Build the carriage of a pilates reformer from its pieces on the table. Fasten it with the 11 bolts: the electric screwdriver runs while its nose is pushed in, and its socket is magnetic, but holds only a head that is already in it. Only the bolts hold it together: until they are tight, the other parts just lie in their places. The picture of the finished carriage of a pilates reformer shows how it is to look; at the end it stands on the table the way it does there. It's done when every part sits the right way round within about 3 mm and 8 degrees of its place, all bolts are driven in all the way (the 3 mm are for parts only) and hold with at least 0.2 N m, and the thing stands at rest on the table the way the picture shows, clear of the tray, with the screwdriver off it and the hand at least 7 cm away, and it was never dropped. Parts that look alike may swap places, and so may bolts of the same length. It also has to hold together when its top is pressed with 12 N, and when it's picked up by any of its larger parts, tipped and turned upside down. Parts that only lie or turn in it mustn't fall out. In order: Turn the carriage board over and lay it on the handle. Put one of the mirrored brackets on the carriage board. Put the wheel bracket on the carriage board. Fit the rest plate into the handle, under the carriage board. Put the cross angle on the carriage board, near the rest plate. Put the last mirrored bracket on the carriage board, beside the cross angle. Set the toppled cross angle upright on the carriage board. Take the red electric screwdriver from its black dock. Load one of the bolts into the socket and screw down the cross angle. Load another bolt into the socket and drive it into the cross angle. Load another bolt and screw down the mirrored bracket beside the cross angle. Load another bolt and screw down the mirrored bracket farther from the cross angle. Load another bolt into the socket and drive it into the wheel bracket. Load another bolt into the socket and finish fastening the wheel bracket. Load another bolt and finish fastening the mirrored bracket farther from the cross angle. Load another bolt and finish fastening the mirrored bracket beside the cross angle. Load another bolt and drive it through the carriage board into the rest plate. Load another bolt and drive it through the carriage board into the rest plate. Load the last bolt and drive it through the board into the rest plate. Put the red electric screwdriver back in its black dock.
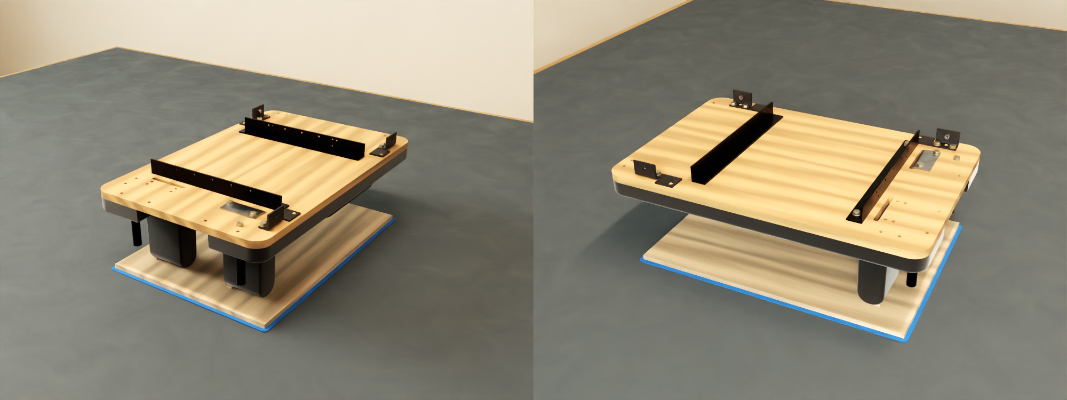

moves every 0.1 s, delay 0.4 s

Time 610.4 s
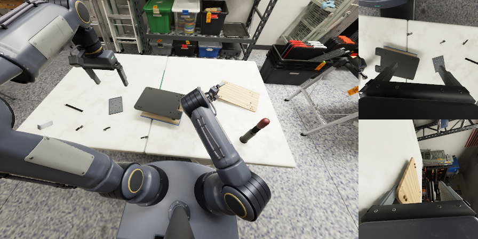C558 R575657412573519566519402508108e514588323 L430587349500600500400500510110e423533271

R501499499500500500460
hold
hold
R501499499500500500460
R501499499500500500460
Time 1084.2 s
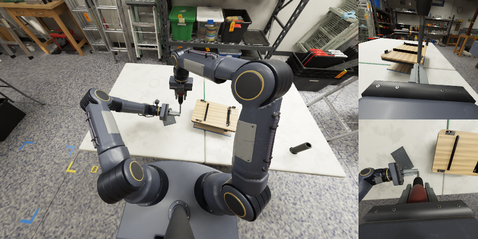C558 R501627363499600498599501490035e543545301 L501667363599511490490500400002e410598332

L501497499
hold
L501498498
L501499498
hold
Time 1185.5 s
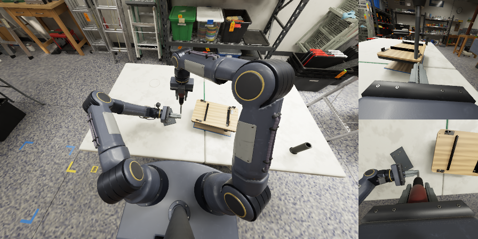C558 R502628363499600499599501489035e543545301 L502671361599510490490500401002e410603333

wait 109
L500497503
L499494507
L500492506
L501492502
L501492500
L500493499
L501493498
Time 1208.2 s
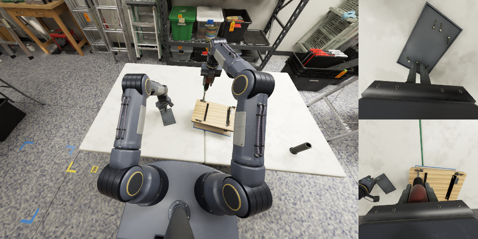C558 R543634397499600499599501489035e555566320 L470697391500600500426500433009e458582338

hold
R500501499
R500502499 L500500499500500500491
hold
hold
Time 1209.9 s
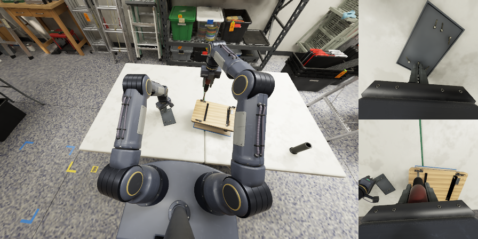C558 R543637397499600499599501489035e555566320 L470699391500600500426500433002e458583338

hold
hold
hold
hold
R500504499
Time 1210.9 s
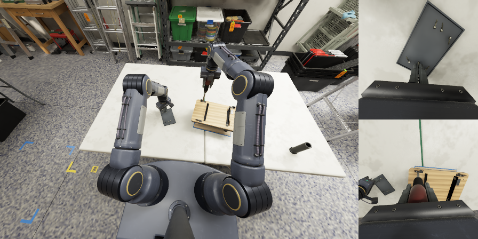C558 R543638397500600499599500489035e555567321 L470699391500600500426500433002e458583338

R499504498
R500504498
hold
R501504498
hold
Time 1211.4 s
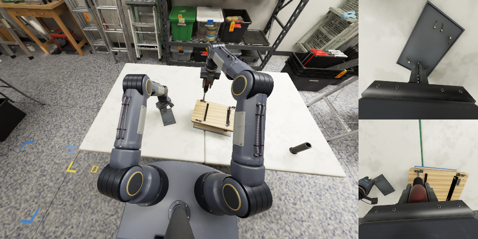C558 R543639397500600499599500489035e555567321 L470699391500600500426500433002e458583338

hold
R500505498
hold
hold
hold
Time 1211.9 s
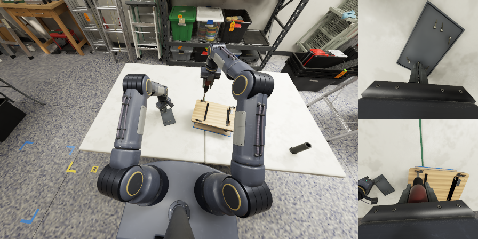C558 R543639397499600499599501489035e555567321 L470699391500600500426500433002e458583338

hold
hold
hold
hold
hold
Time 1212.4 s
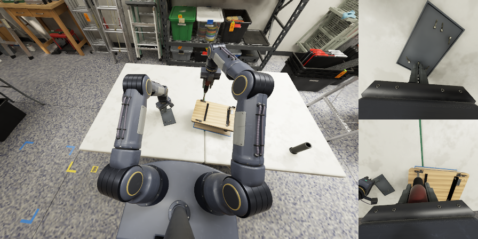C558 R543639397499600499599501489035e555567321 L470699391500600501426500433002e458583338

L501493498499499499500
R500505498 L501483497498499498500
L504472494495498495500
L508465489491496491500
L513461484486493486500
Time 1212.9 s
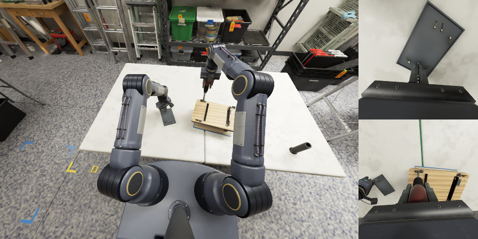C558 R543639397499600499599501489035e555567321 L470699391500600500426500433002e458583338

L517461481483491482500
L519463478482489478500
L520465476481488475500
L520471476482487473500
L520475478483486472500
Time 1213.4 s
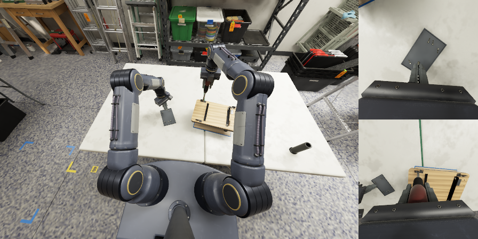C558 R543639397499600500599500489035e555567321 L474682386517597485432501427002e451576336

R500505498 L518480480485485472500
L517485480486485471500e459520497
L518491481488485472500
L521497481490484473500
L524506481492484476500
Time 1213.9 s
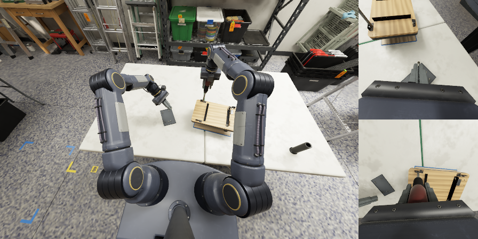C558 R543640397499600499599500489035e555567321 L485667374563571467452502413002e434576334

R500504498 L525514482494486479500
R500505498 L524516484496489483500
L520515486497491487500
L512510491498494493500
hold
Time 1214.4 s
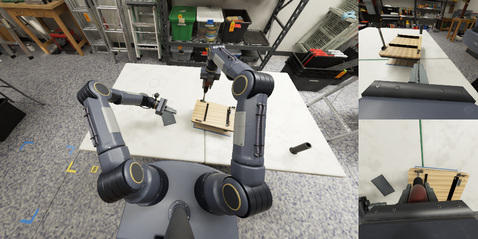C558 R543640397499600500599500489035e555567321 L494665366593530478476502403002e415588332

L501500499
R500505498
hold
L500500499
hold
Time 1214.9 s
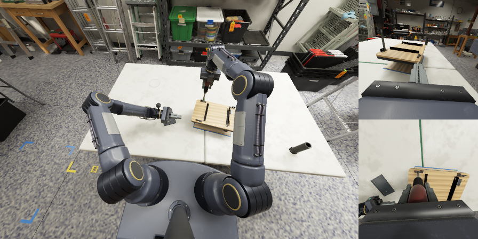C558 R543640397500600500599500489035e555567321 L503671360599510490490500400002e409603333

hold
hold
hold
hold
hold
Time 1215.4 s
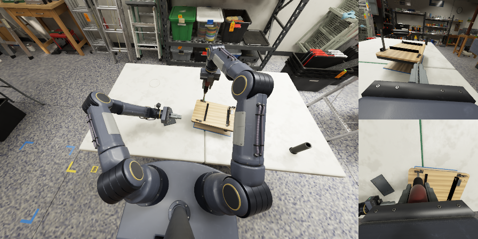C558 R543640397500600500599500490035e555567321 L503671360599511490490500401002e409603333

hold
hold
hold
hold
R501504498
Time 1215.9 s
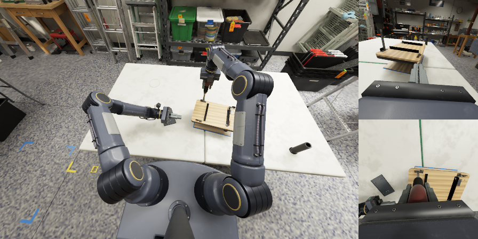C558 R543640397500600500599500489035e555567321 L503671360599511490490500401002e409603333

R501502498
R504500497500500503500
R513501495502500510500
R521503493504500517500
R526504491506500522500
R527506490506501524500
R526508490507501523500
R520508492505500518500
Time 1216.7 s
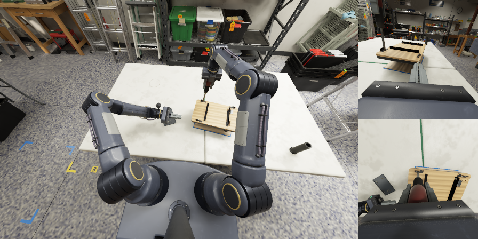C558 R546640397494600501599506490035e560565320 L503671360599511490490500401002e409603332

R512505495503500511500
R505498498501500505500
R499489498500500499500
R495482499499500496500
R492483499499500494500
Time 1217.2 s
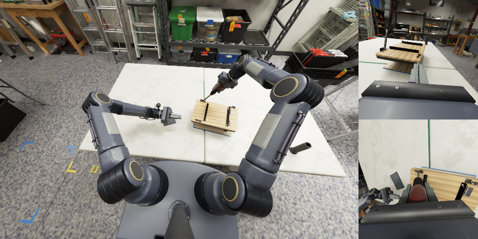C558 R559643393456589512589545492035e584565311 L502671360599511490490500401002e409603333

R488486498498500493500
R480487494498500491500
R472487489498500491500
R465489483498500491500
R462493478497500491500
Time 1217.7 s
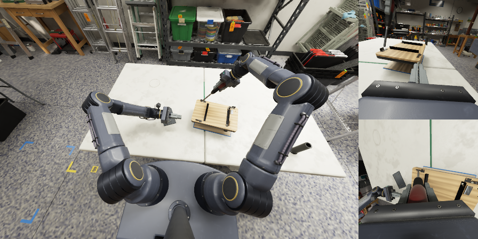C558 R558638392456589512589545492035e583563310 L502671360599511490490500401002e409603332

R462494476497500492500
R460494475498500492500
R460492476498500492500
R457492475498500492500
R457492476498500492500
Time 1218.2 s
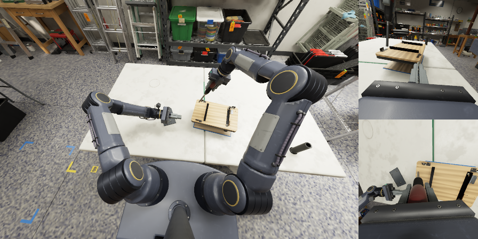C558 R543634386472596507595529490035e571554307 L502671360599511490490500401002e409603332

R457492476497500492500
R457491475497499492500
R463492478498499493500
R469494481498500495500
R477496486499500496500
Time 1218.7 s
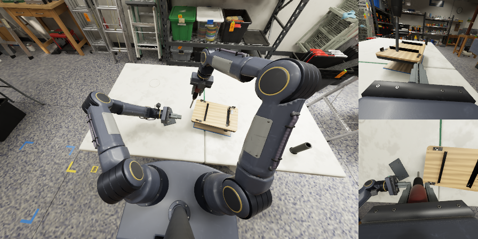C558 R521631374486599503598514489035e557546303 L503671360599511490490500401002e409603332

R489497493
hold
hold
hold
hold
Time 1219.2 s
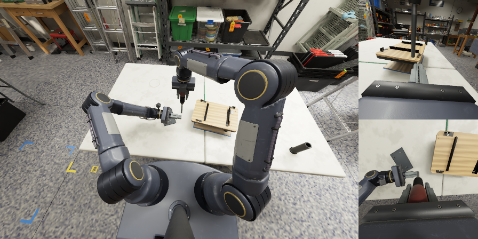C558 R502628363499600499599501490035e544545301 L503671360599511490490500401002e409603333

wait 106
L499497502
L498493508
L498492509
L499493505
L500494500
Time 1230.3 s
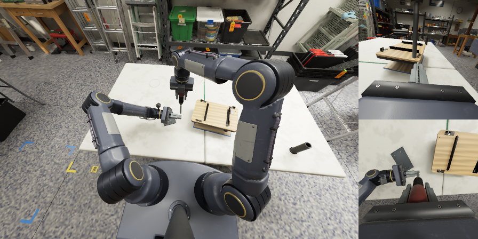C558 R501628363499600499599501490035e543545301 L503671360599511490490500401002e409603333

L501493499
L501493499
L501492499
L501492499
hold
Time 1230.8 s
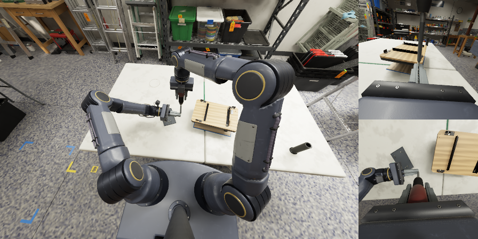C558 R501628363499600499599501490035e543545301 L502668363599511490490500401002e410601332

L501495499
hold
L501497499
L501499499
hold
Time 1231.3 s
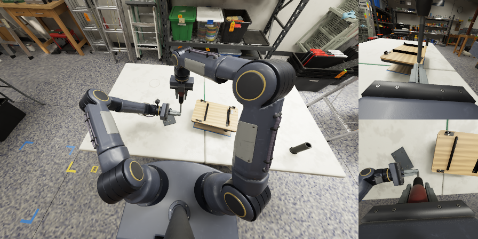C558 R501626363499600499599501490035e543545301 L501666363599512490490500400001e410599332

hold
hold
hold
hold
hold
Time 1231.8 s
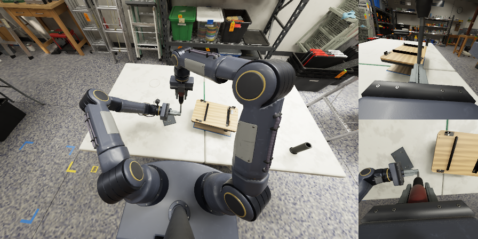C558 R501627363499600499599501490035e543545301 L502666363599511490490500401001e410599332

hold
hold
hold
L501499498500500499515
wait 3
R501499499
hold
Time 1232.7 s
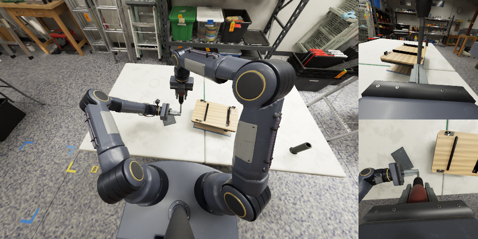C558 R501627363499600499599501490035e543545301 L502666363599511490490500401001e410599332

L498499500
R503499500 L492499500502501501500
R507499504 L486499502506503502500
R515500511 L485501504512506504500
R521499518 L487505505518509506500
R528498524 L491509506525514508500
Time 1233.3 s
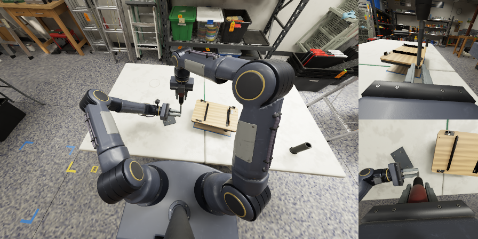C558 R501628363499600499599501490035e543545301 L502666363599510490490500401016e409599332

R531497527 L494511507529517509500
R532499529 L495511507530518509500
R533499529 L494511508530519509500
R535500531 L494511509531521508500
R535501531 L494511509529522507500
